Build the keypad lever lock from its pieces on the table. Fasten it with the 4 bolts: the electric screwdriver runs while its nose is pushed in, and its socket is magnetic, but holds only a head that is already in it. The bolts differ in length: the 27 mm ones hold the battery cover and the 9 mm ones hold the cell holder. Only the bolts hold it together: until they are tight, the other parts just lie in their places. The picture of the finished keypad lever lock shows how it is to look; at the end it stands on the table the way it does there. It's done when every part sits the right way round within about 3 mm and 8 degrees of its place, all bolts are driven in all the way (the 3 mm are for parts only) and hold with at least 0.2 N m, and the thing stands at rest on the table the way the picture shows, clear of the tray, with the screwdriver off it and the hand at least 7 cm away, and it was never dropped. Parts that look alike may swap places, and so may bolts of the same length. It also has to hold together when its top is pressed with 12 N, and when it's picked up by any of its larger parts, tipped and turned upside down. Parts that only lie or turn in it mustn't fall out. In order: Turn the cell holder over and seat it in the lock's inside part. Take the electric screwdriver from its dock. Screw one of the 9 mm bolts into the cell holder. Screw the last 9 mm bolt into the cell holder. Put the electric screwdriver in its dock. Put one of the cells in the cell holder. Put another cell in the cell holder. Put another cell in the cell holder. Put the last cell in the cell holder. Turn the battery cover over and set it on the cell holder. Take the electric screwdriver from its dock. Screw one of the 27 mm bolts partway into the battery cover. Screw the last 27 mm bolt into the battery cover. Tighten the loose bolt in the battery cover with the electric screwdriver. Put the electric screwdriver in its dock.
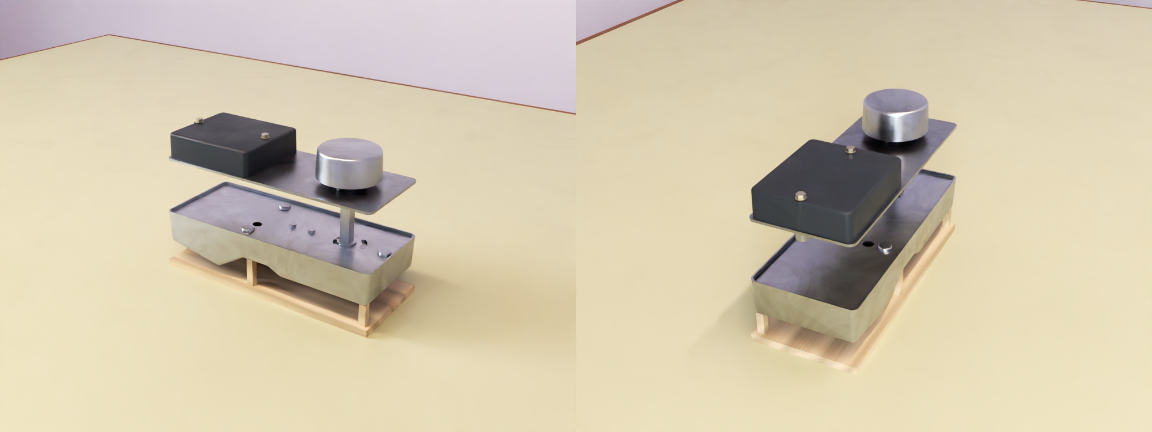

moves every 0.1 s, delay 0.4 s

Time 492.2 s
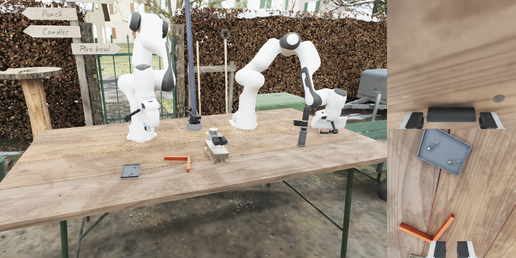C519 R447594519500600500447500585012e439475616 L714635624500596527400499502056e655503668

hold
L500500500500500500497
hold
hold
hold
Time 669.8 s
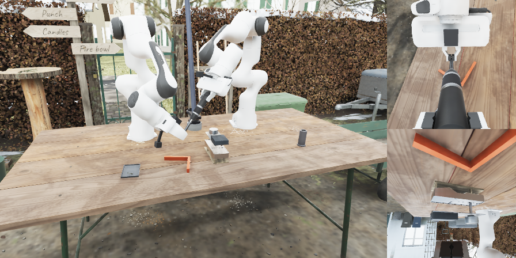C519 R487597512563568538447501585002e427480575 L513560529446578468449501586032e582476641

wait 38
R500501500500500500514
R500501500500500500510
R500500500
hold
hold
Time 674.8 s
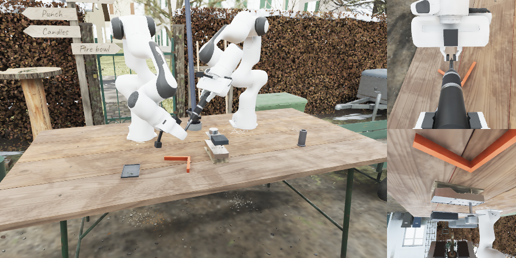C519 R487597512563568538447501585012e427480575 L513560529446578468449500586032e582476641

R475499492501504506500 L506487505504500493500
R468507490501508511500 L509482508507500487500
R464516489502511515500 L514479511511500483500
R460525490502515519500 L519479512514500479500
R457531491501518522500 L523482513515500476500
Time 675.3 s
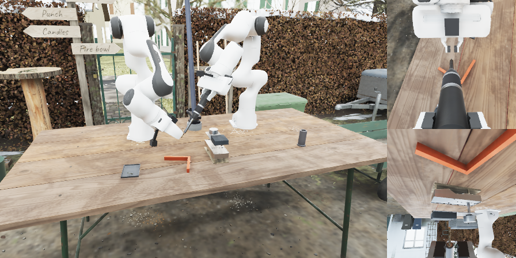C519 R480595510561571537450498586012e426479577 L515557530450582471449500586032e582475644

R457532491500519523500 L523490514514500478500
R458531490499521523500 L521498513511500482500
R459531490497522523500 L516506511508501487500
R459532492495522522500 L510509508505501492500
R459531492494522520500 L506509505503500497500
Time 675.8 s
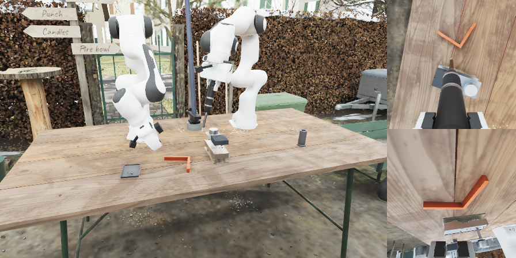C519 R458608504542587525480482596012e424480575 L524548536486599492448500586032e581474648

R459529491494521519500 L502508502
R463525492494518516500
R469519493494515512500 L500501500
R477513495495510508500
R484508496497506505500 L500499500500500499500
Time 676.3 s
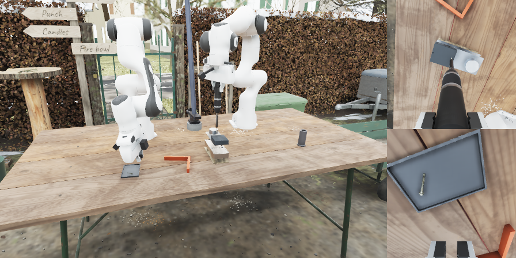C519 R436624499513599507526489596012e425484567 L530552540499600500448499586032e582475646

R492504498499502503500
R497501499
hold
hold
hold
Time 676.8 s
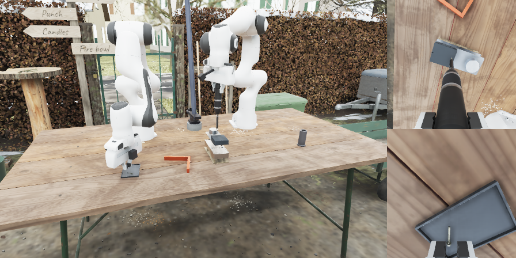C519 R424630497501600500543500590012e427487562 L530552540500600500449500586032e582475645

hold
hold
hold
hold
hold
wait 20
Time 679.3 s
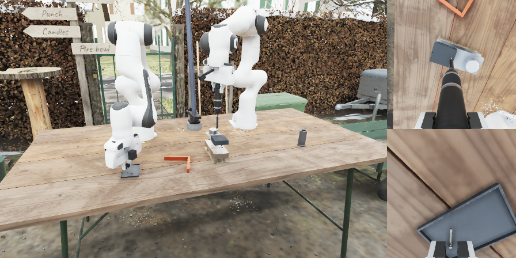C519 R425630497500600500542500591012e427487562 L530552540500600500449500586032e582475645

hold
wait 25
L501500501
L501501502
L502503502
L503503501
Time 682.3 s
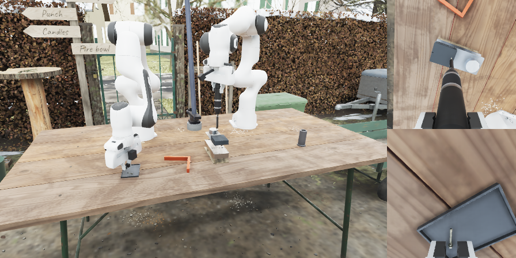C519 R425630497500600500542500591012e427487562 L530552540500600500449500586032e582475645

L503503501
L502503501
L501503501
L500503500
L500504500
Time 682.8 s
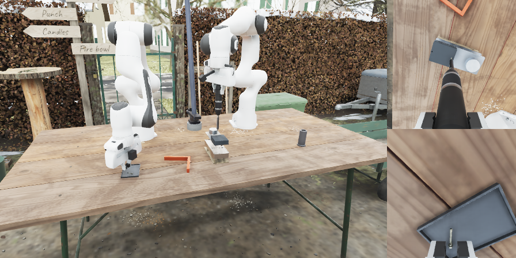C519 R425630497500600500542500591012e427487562 L531554540500600500449499586032e582475646

L500505500
L500499500
hold
hold
hold
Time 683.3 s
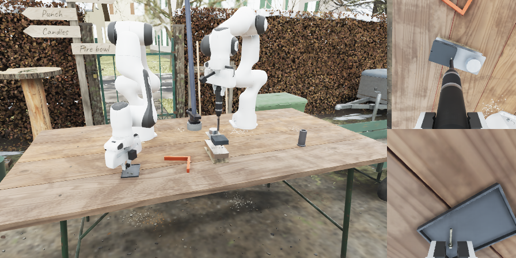C519 R425630497500600500542500591012e427487562 L531556541500600500449500586032e582475646

hold
hold
hold
hold
hold
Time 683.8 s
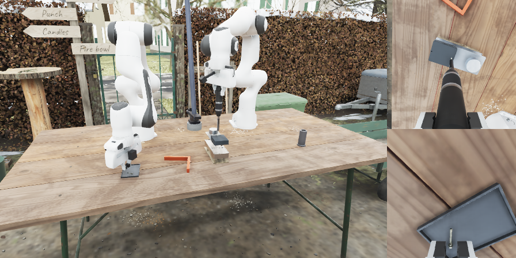C519 R425630497500600500542500591012e427487562 L531555541500600500449499586032e582475646

hold
L499499501
L498499502
L499499499
L501499496
L502500498
L500500503
L499500501
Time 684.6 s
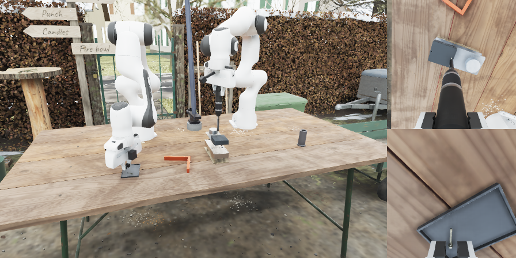C519 R425630497500600500542500591012e427487562 L531556541500600500449500586032e582475646

L499499497
L501499498
L502499503
hold
L500499500
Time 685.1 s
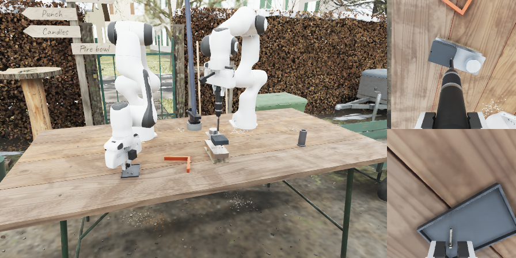C519 R425630497500600500542500591012e427487562 L531556541500600500449500586032e582475646

L499499499
hold
hold
hold
hold
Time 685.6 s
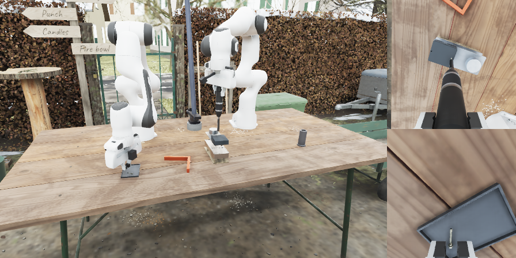C519 R425630497500600500542500591012e427487562 L531556541500600500449500586032e582475646

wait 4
L500500500
L500501500
L500503500
L500504500
L500505500
L500504500
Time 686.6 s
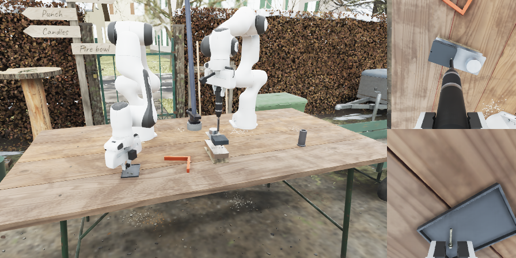C519 R425630497500600500542500591012e427487562 L531557541500600500449500586032e582475645

L500504500
L500504500
L500504500
L500504500
L500499500
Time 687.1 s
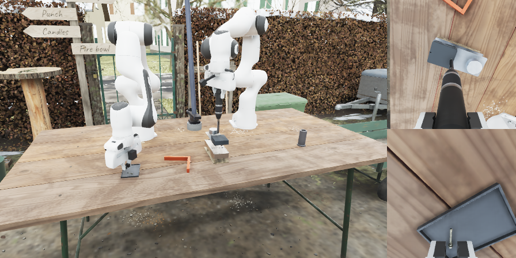C519 R425630497500600500542500591012e427487562 L531559541500600500449499586032e582475645

hold
hold
hold
hold
hold
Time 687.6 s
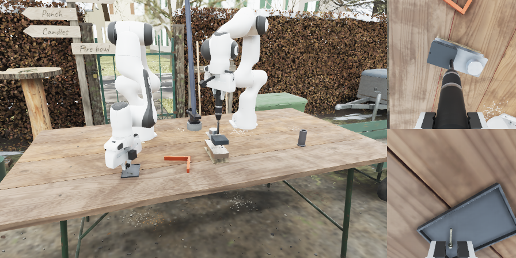C519 R425630497500600500542500591012e427487562 L531560541500600500449499586032e582475644

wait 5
L499499501
hold
L498499500
L499499500
L501499500
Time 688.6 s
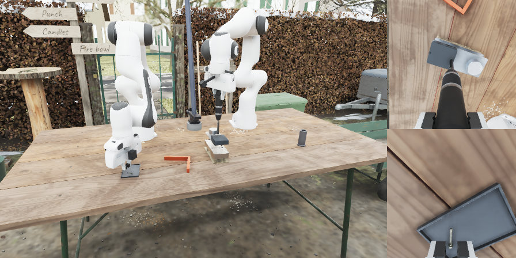C519 R425630497500600500542500591012e427487562 L531560541500600500449499586032e582475644

L502499501
L502499501501500501500
L501498500
L501498500
L500499500
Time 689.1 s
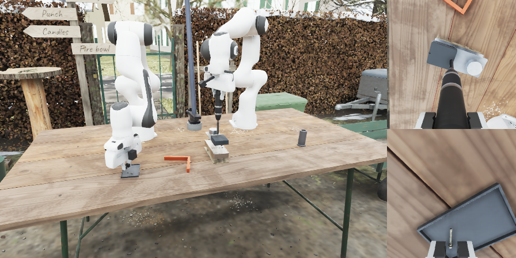C519 R425630497500600500542500591012e427487562 L531560541500600500449500586032e582475644

L499499499
L498499499
hold
hold
hold
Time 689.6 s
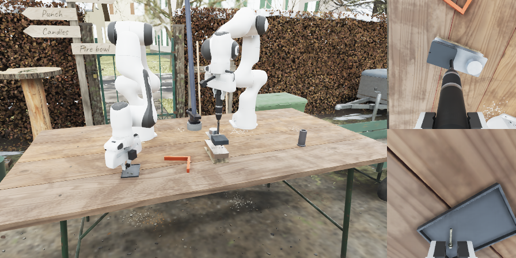C519 R425630497500600500542500591012e427487562 L532560541499600500449499586032e582475645

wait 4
L500501500
L500504500
L500506500
L500507500
L500505501
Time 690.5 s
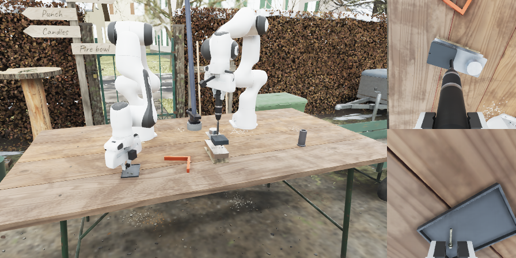C519 R425630497500600500542500591012e427487562 L531560541499600501449499586032e582475644

hold
L500505501
L500504500500500500500
hold
L500504501
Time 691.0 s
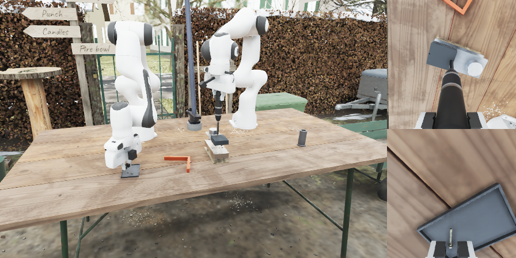C519 R425630497500600500542500591012e427487562 L531561541499600501449499586032e582475643

L500505501
L500505501
hold
hold
hold
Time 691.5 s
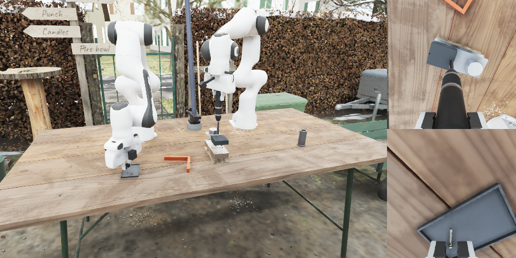C519 R425630497500600500542500591012e427487562 L531561541500600500449499586032e582475643

L501505500
hold
L500504500
hold
hold
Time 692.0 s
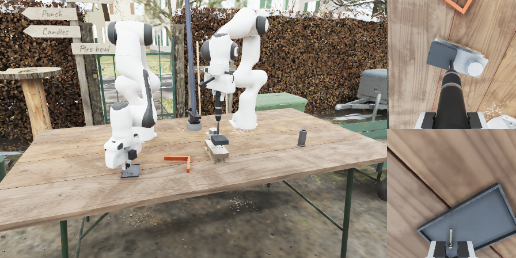C519 R425630497500600500542500591012e427487562 L531562541500600500449500586032e582475643

hold
hold
hold
hold
hold
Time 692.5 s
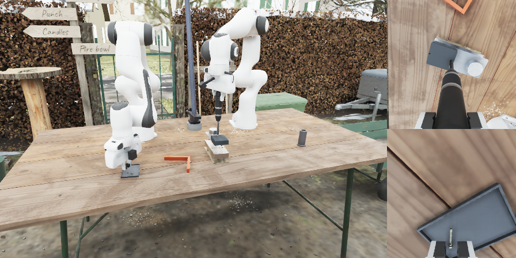C519 R425630497500600500542500591012e427487562 L531562541500600501449499586032e583475643

hold
hold
hold
hold
hold
